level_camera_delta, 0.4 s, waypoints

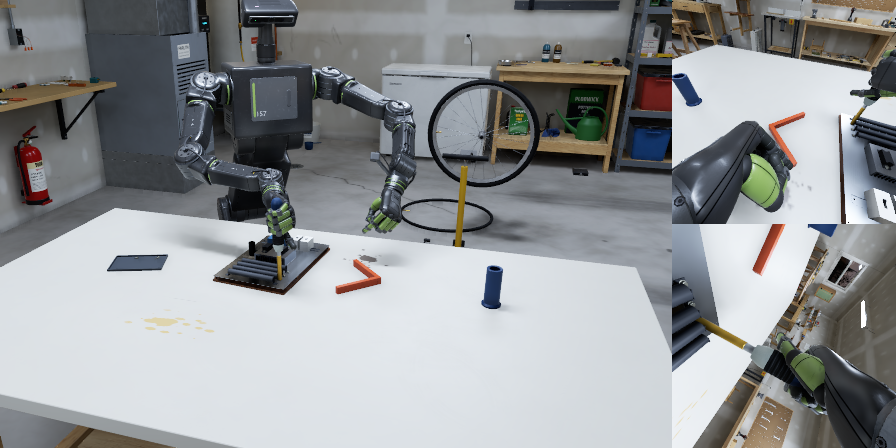R -171 555 1352, -46 27 -85, 89 5 -46, 0, tips 65 96 78, 21 30 70, 5 29 61, -11 28 55, -27 37 70. L 88 618 1556, -63 77 -8, -24 -10 96, 0, tips 21 -44 80, 17 -47 124, 6 -44 74, -10 -40 66, -22 -38 60. Base. Camera 1476, 0 36 93, 100 0 0

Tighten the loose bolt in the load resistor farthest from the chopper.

R501474502498500501501t499499501i500500497m500502498r500501498l500500497 L500500500500500500500t500500500i500500500m500500501r500500500l500500500 B500500500
